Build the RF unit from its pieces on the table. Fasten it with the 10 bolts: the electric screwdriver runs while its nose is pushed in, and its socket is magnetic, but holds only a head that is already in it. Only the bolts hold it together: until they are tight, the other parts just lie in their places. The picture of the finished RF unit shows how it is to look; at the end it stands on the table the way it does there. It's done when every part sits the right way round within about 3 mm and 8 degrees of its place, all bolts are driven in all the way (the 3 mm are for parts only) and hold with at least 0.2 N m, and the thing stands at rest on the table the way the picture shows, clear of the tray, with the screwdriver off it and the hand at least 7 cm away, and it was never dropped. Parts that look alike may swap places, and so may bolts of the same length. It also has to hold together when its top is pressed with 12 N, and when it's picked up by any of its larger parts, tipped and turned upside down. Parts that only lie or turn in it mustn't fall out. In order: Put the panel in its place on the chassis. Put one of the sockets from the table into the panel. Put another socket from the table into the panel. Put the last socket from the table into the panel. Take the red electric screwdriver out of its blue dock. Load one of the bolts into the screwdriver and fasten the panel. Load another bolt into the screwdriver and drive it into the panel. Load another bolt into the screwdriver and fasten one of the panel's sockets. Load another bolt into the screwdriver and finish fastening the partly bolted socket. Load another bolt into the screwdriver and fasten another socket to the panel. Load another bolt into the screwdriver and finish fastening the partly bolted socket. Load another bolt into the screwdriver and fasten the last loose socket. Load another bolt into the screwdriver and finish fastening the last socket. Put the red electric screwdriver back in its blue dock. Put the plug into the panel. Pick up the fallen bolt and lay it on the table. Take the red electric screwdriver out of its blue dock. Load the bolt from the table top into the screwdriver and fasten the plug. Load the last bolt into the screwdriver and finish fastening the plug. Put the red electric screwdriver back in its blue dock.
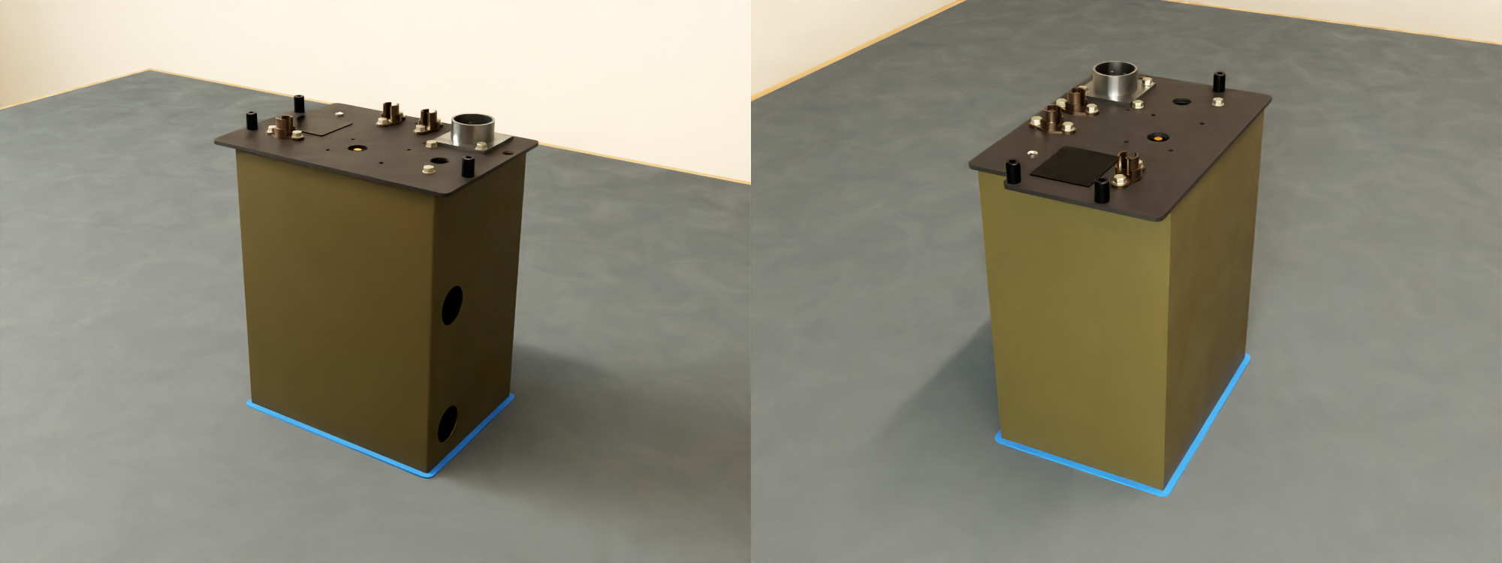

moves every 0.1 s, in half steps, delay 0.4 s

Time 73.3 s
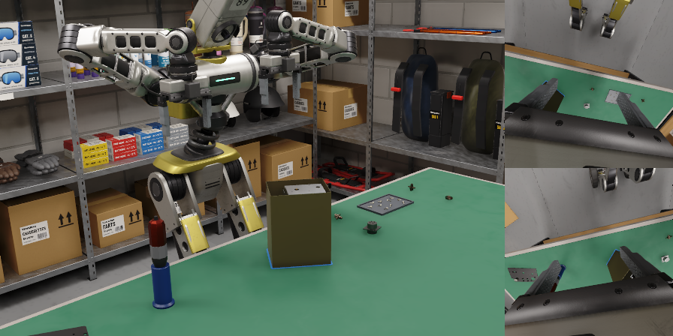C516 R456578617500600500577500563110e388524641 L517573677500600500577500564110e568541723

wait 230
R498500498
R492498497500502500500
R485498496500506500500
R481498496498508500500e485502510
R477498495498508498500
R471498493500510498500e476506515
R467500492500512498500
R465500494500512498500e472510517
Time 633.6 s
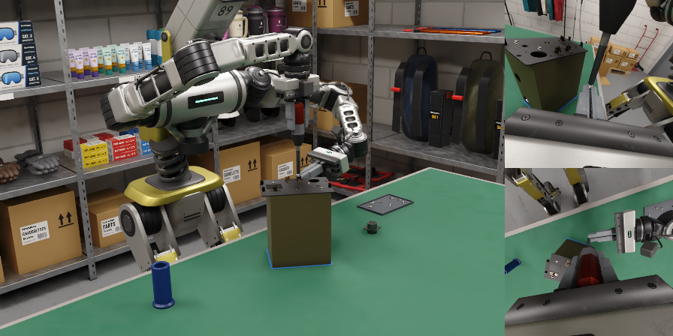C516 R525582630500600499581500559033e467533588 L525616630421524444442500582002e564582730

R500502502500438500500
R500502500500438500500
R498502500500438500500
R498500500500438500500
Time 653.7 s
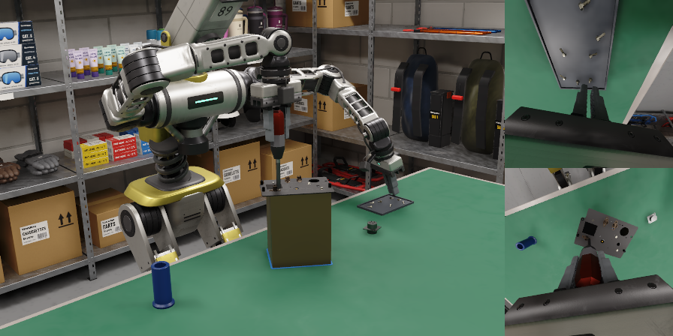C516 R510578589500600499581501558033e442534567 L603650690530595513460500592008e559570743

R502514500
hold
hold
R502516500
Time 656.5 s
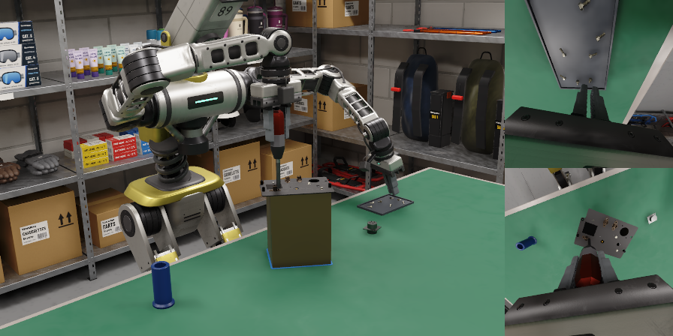C516 R510578589500600499581501558033e442534568 L603650690530595513460500592008e559570743

hold
hold
hold
hold
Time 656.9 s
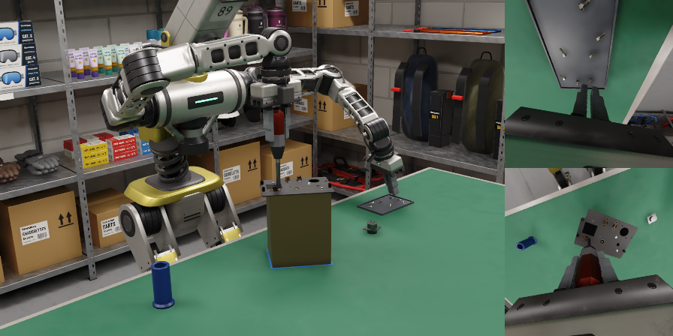C516 R510578589500600499581501558033e442534568 L603650690530595513460500592008e559570743

hold
hold
hold
hold
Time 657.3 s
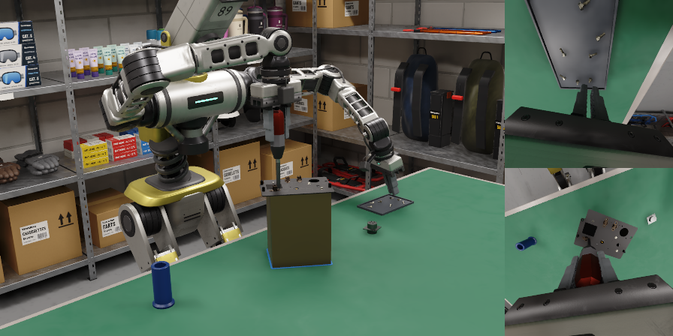C516 R510578590500600500581500558033e442534567 L603650690530595513460500592008e559570743

hold
hold
hold
hold
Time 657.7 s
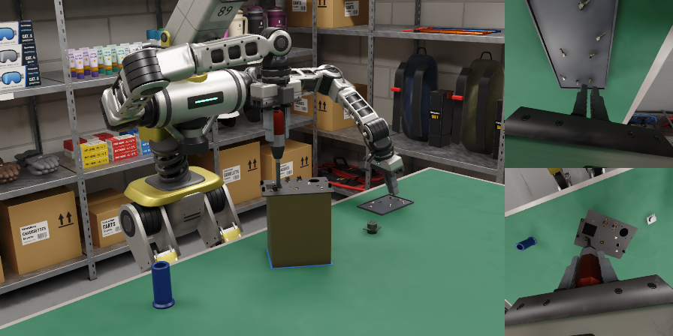C516 R510578590500600500581500558033e442534567 L603650690530595513460500592008e559570743

hold
hold
hold
hold
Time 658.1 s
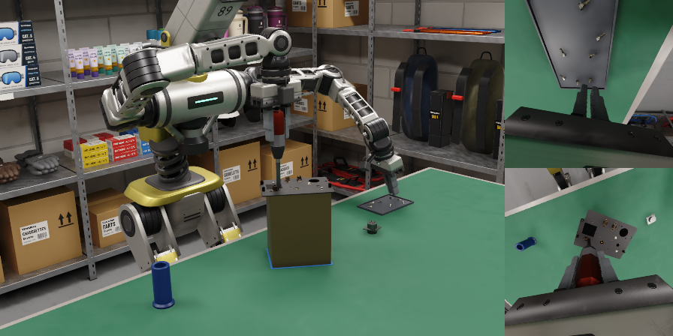C516 R510578590500600500581500558033e442534567 L603650690530595513460500592008e559570743

hold
hold
hold
hold
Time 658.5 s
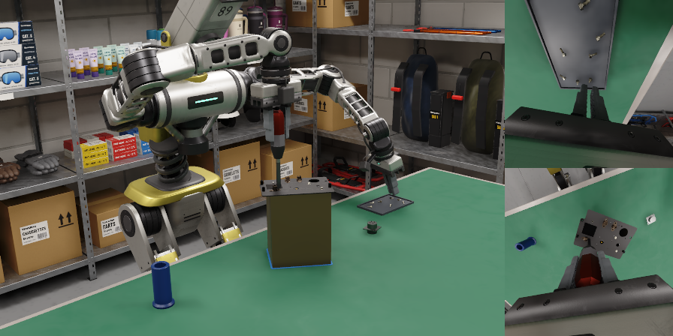C516 R510578590500600500581500558033e442534567 L603650690530595513460500592008e559570743

hold
hold
hold
hold
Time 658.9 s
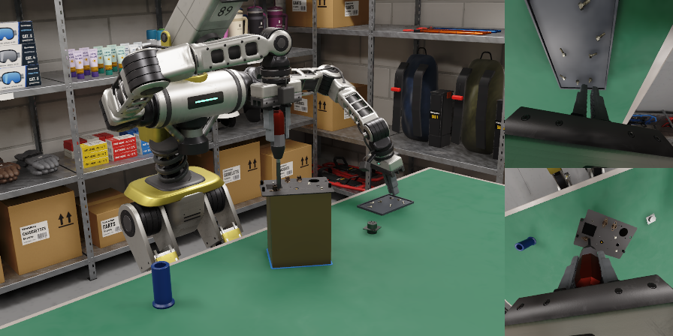C516 R510578590500600500581500558033e442534567 L603650690530595513460500592008e559570743

hold
hold
hold
hold
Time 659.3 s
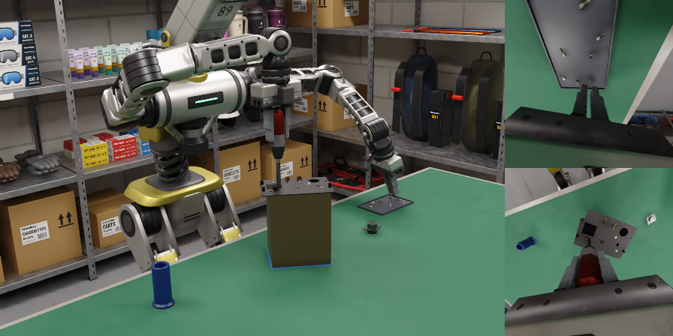C516 R510578589500600500581500558033e442534567 L603650690530595513460500592008e559570743

hold
hold
hold
hold
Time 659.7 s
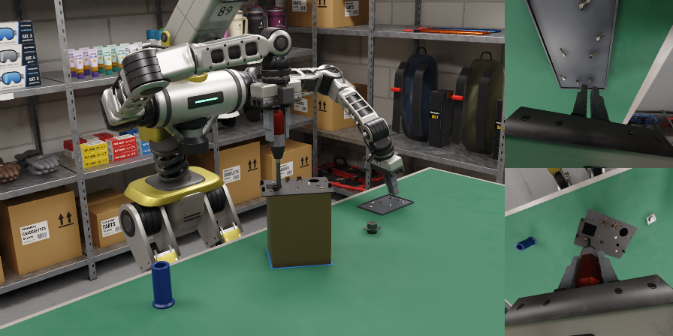C516 R510578589500600500581500558033e442534567 L603650690530595513460500592008e559570743

hold
hold
hold
hold
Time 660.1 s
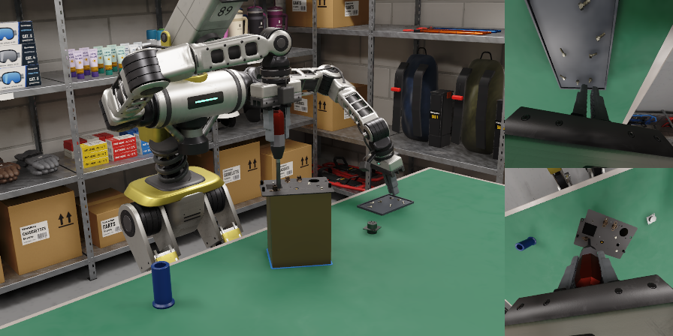C516 R510578590500600500581500558033e442534567 L603650690530595513460500592008e559570743

hold
hold
hold
hold
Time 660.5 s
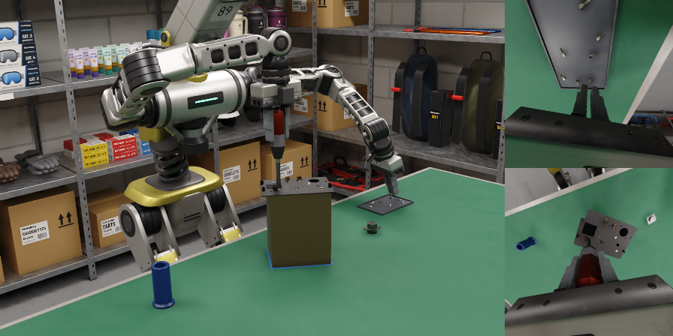C516 R510578590500600500581500558033e442534567 L603650690530595513460500592008e559570743

hold
hold
hold
R502514496
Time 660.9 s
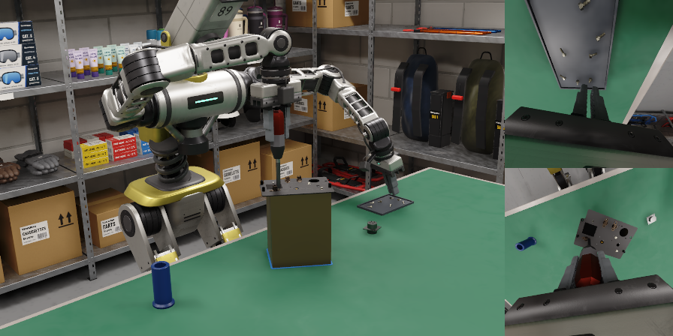C516 R510578590500600500581500558033e442534567 L603650690530595513460500592008e559570743

R502510496
R502506498
R502504498
R500502498
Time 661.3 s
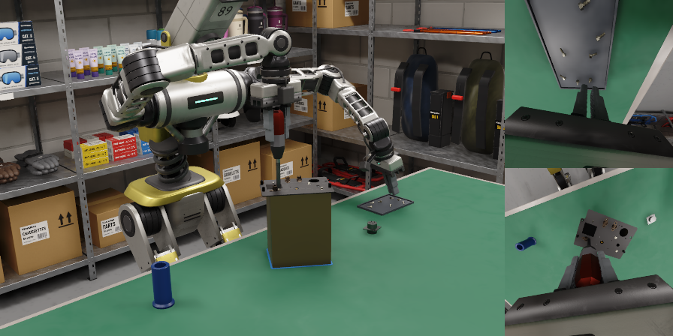C516 R510578590500600500581500558033e442534567 L603650690530595513460500592008e559570743

R500502498
hold
hold
R500504500
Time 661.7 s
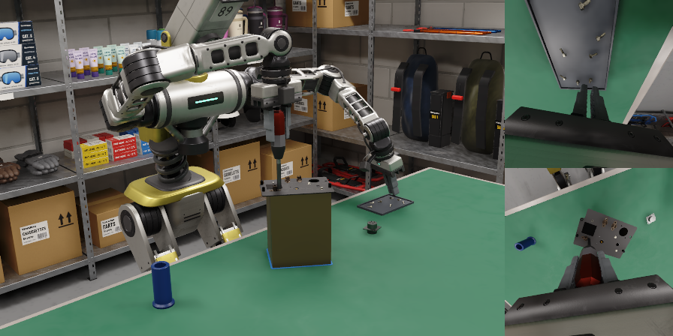C516 R510578589500600500581500558033e442534567 L603650690530595513460500592008e559570743

hold
hold
hold
hold
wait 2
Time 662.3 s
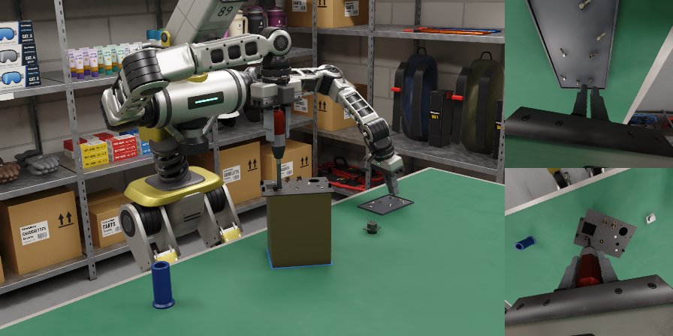C516 R510578589501600500581500558033e442534567 L603650690530595513460500592008e559570743

hold
hold
hold
hold
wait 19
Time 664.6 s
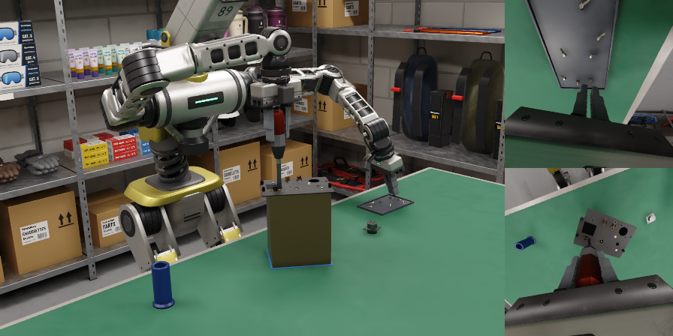C516 R510578589501600500581500558033e442534567 L603650690530595513460500592008e559570743

hold
hold
hold
hold
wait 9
